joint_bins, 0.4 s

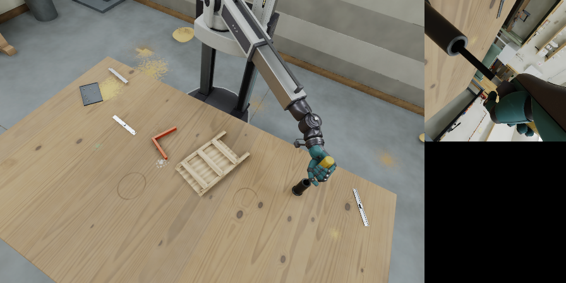R joints -57 80 260 -89 -22 -2, 649 707 212, 99 -5 -10, 3 99 -17, 0, tips 36 66 101, 19 32 74, 5 29 74, -8 26 68, -20 28 67. Torso joints 660. Base. Camera 1123 495 943, -50 -21 -84, -49 87 7

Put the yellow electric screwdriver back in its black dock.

128 126 129 122 128 135 0 128 128 128 128 128 128 128 128 128 128 128 128 128 128 128 128 128 128 128
